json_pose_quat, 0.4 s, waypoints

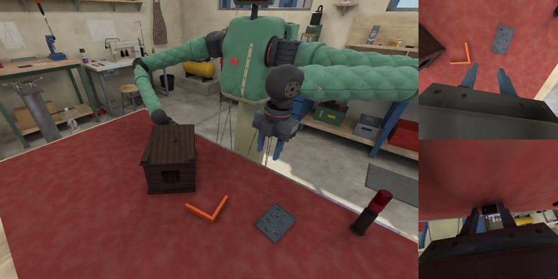R 470 -277 778, -60 -23 -77, 35 -94 0, 44. L 677 447 1083, 0 0 -100, 10 100 0, 44. Base. Camera 1141 603 1434, -63 -53 -56, -65 76 1
{"right": {"position": [0.470, -0.277, 0.778], "rotation": [0.063, 0.924, 0.169, -0.337], "gripper": 0.044}, "left": {"position": [0.677, 0.447, 1.083], "rotation": [0.001, -0.048, -0.999, 0.000], "gripper": 0.044}, "base": [0.000, 0.000, 0.000]}

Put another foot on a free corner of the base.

{"right": {"gripper": 0.000}, "left": {"position": [0.678, 0.447, 1.083]}}
